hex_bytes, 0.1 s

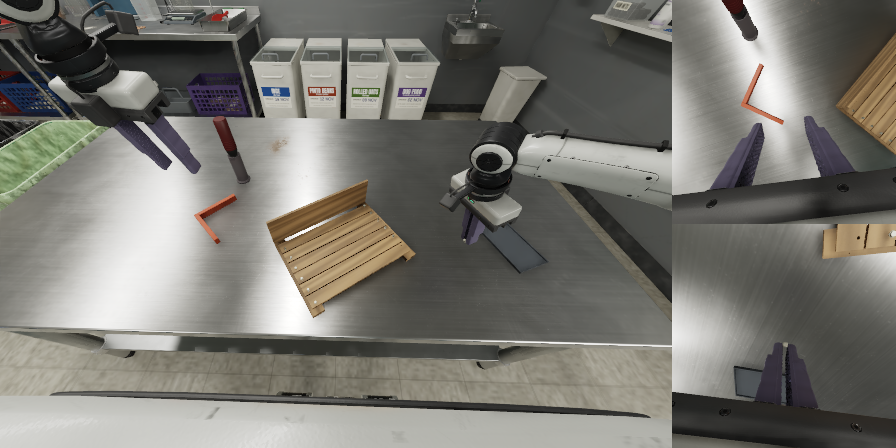R 328 446 322, 29 96 3, -31 6 95, 6. L -316 272 377, 5 98 20, 98 -1 -20, 56. Base. Head 2 51. Camera 527, 0 78 63, 100 0 0

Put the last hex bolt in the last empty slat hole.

90D87F7C87D491883DFFF8008008008008008008FC800800800800800
